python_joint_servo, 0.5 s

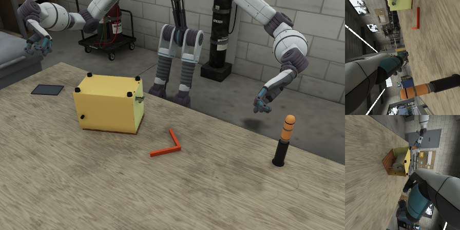R joints 40 37 -3 97 82 -71 -109, 772 -327 258, 79 14 -60, -18 98 0, 16, tips 24 33 133, 26 83 135, 9 54 93. L joints -3 56 28 89 101 -30 -117, 626 786 220, 74 52 -43, -59 80 -6, 0, tips 83 -118 98, 33 -101 130, 7 -105 137. Torso joints 522. Base. Camera 1609 871 856, -71 -39 -58, -48 88 0
right.servo_j([0.697, 0.640, -0.047, 1.687, 1.425, -1.247, -1.901])
right.gripper.move(0.016)
right.move_thumb(0.024, 0.033, 0.133)
right.move_index(0.026, 0.083, 0.135)
right.move_middle(0.009, 0.054, 0.093)
left.servo_j([-0.046, 0.970, 0.489, 1.545, 1.761, -0.515, -2.043])
left.gripper.move(0.000)
left.move_thumb(0.083, -0.118, 0.098)
left.move_index(0.033, -0.101, 0.130)
left.move_middle(0.007, -0.105, 0.137)
torso.move(0.522)
base.move(0.000, 0.000, 0.000)

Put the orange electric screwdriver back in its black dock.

finish()
